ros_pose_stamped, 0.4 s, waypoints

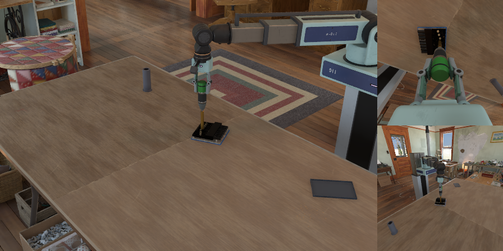R 629 -346 211, -1 0 -100, 50 -87 0, 35. Base. Camera 1782 924 1040, -56 -66 -50, -76 65 -1
pose: {position: {x: 0.6290, y: -0.3456, z: 0.2112}, orientation: {x: 0.966, y: 0.258, z: -0.004, w: 0.000}}
gripper: {position: 0.0349}
base: {forward: 0.0000, left: 0.0000, turn_left: 0.000}

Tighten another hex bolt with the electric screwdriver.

pose: {position: {x: 0.6276, y: -0.3442, z: 0.2072}, orientation: {x: 0.966, y: 0.258, z: -0.003, w: 0.003}}
gripper: {position: 0.0204}
base: {forward: 0.0000, left: -0.0006, turn_left: 0.000}
